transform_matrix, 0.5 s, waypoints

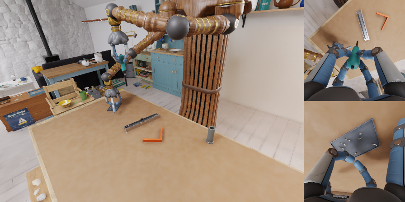R 589 -484 41, -8 5 -100, -82 57 9, 4, tips 0 -12 163, 143 0 160, 0 12 163, -146 0 157. L 605 -217 505, -6 -4 -100, -19 98 -3, 28, tips 0 23 177, 23 -1 178, 0 -25 179, -25 -1 176. Base. Camera 1161 658 737, -59 -65 -49, -71 70 -7
right matrix: -0.573 -0.816 -0.076 0.589 -0.820 0.570 0.053 -0.484 0.000 0.093 -0.996 0.041; gripper: 0.004; thumb: 0.000 -0.012 0.163; index: 0.143 0.000 0.160; middle: 0.000 0.012 0.163; ring: -0.146 0.000 0.157
left matrix: -0.981 -0.188 -0.056 0.605 -0.186 0.982 -0.043 -0.217 0.063 -0.032 -0.998 0.505; gripper: 0.028; thumb: 0.000 0.023 0.177; index: 0.023 -0.001 0.178; middle: 0.000 -0.025 0.179; ring: -0.025 -0.001 0.176
base: 0.000 0.000 0.000

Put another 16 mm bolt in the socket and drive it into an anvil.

right matrix: -0.584 -0.808 -0.077 0.589 -0.812 0.581 0.056 -0.484 -0.001 0.095 -0.995 0.010; thumb: 0.000 -0.012 0.162; index: 0.147 0.000 0.156
left matrix: -0.980 -0.189 -0.055 0.605 -0.187 0.982 -0.043 -0.216 0.062 -0.032 -0.998 0.505; gripper: 0.013; thumb: 0.003 -0.005 0.159; index: -0.017 -0.002 0.151; middle: -0.002 0.019 0.147; ring: 0.019 -0.001 0.141
